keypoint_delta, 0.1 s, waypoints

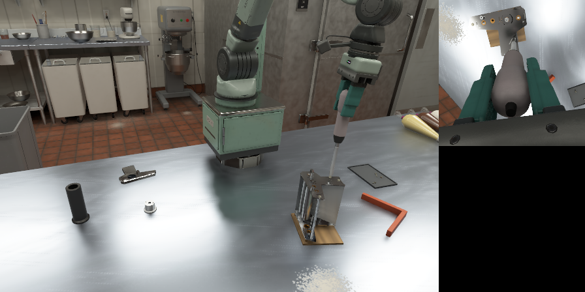R 303 229 677, -13 99 0, -3 0 100, 35. Camera 579, 1 44 90, 100 -1 0

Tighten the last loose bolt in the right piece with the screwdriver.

R501500499496499536498499467
